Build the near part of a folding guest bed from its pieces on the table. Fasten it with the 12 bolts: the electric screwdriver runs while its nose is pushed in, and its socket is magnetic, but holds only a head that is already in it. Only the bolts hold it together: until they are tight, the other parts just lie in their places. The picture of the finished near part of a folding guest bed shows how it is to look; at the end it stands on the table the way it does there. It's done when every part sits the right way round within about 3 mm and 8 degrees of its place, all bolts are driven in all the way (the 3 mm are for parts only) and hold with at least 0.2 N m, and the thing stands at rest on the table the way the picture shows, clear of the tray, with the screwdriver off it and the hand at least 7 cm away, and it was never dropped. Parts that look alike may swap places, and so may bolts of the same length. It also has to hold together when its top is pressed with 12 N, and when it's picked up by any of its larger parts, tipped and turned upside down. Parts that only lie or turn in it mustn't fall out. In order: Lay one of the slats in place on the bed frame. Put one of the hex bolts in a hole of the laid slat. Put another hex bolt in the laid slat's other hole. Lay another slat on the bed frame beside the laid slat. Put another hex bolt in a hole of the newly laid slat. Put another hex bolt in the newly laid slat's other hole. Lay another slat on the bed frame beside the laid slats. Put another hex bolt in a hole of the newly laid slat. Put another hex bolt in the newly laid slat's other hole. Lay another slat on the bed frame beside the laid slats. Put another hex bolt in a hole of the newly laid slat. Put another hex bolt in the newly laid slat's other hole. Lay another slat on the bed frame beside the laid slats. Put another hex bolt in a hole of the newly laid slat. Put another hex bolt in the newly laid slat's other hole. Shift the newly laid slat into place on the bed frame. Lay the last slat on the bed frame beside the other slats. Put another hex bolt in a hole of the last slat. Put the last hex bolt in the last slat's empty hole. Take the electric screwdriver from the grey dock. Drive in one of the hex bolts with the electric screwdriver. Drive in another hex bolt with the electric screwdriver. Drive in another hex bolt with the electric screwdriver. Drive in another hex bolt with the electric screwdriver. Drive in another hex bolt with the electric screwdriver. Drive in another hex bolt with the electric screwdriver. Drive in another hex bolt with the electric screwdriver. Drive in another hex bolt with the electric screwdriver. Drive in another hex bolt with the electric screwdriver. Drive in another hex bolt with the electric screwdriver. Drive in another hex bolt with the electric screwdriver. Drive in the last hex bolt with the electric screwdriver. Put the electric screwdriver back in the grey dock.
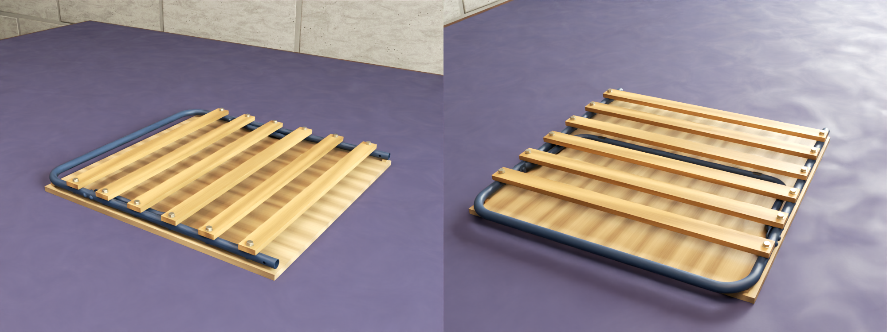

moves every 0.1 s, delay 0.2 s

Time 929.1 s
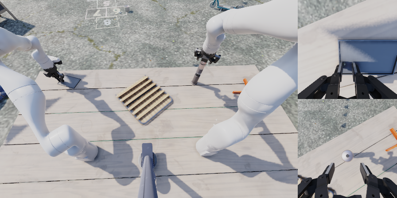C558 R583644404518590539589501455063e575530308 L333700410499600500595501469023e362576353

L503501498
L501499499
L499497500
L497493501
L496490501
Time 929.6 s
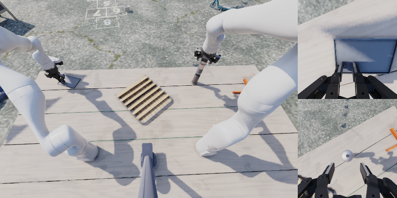C558 R583644404518590539589501455063e575530308 L334700409499600500595501469023e363574352

L496489501
L497491501
hold
L500498500
hold
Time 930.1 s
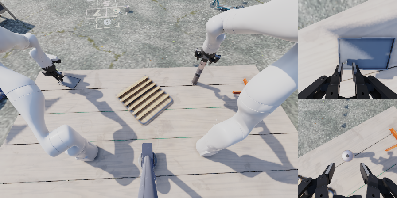C558 R583644404518590539589501455063e575530309 L333695409499600500595501469023e363573351

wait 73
L500500500500502500500
L500498500500505500500
L501498500499511500488
L501497501499517501500
L501499502498523501500
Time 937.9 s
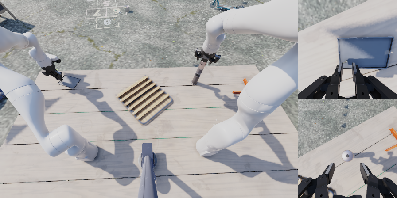C558 R583644404518590539589501455063e575530308 L333695409499600500594500465023e362573351

L501499501498526501500
L501500500498528501500
L500499501499529502500
L500500501499528502500
L501501501499525501500
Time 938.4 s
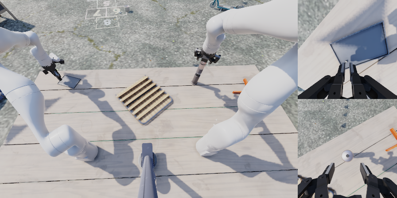C558 R583644404518590539589501455063e575530309 L333694410497600498569501428011e361574350

L501501500499521501500
L501502500499516501500
L501503500499511501500
L500504501500506501500
L500505500
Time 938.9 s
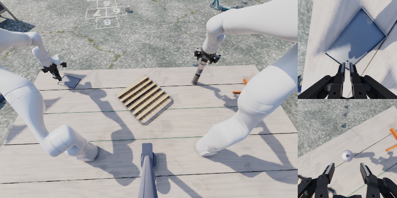C558 R583644404518590539589501455063e575530309 L332695410494600498536500407011e360574349

hold
hold
hold
hold
hold
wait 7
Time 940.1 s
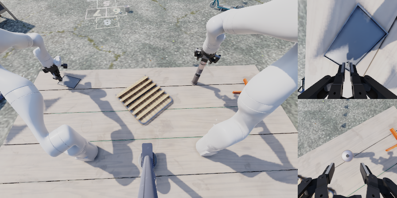C558 R583644404518590539589501455063e575530309 L332696410493600498533501406011e360574350

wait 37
L500501500
L500504500
L500509500
L500511500
L500510500
L500507501
L500505500
L500503500
